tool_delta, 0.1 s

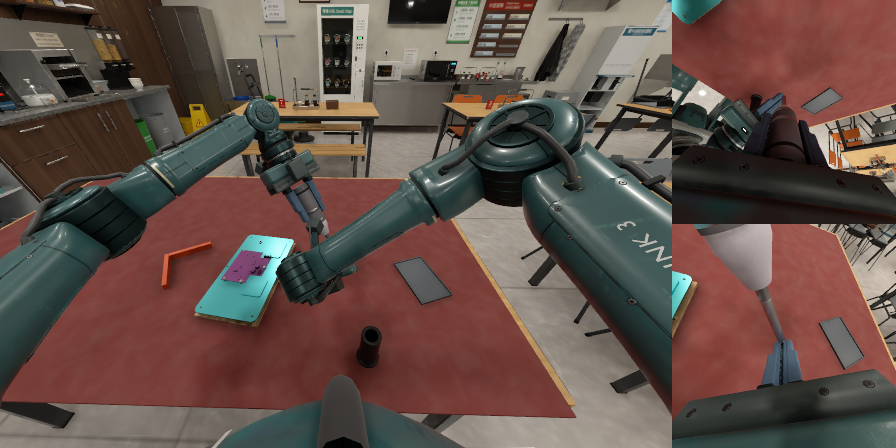R 13 404 359, 31 65 69, 89 -46 4, 2. L -52 285 411, 46 85 -27, 70 -15 70, 36. Base. Camera 523, 0 61 79, 100 0 0

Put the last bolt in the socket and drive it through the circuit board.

R501501499500507500498 L500500499500500500464 B500500500
